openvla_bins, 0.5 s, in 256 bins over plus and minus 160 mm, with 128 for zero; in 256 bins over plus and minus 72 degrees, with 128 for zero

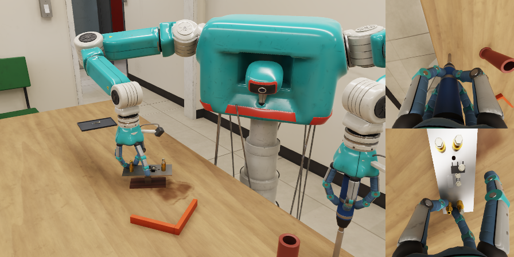R -183 105 1036, -1 92 38, -74 25 -62, 11, tips 0 -13 122, 81 0 119, 0 12 122, -81 0 119. L 308 146 693, -1 92 40, -36 37 -86, 22, tips 0 15 120, 18 0 121, 0 -20 122, -17 0 122. Base. Camera 1315, 1 -92 -38

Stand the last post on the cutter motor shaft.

128 128 128 128 128 128 39 128 127 128 137 128 122 128 131 129 119 128 123 128 128 128 128 128 128 15 128 128 128 128 128 128 128 128 128 128 128 128 128 128 128
